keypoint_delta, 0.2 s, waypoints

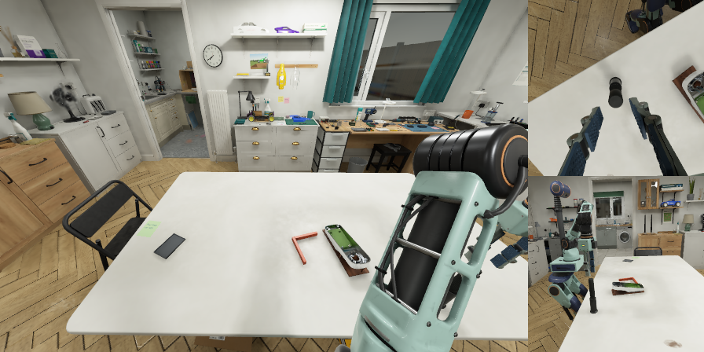R 625 460 290, 0 100 1, -97 0 25, 50. Base. Head 1 33. Camera 725, 0 54 84, 100 0 0

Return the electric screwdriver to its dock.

done
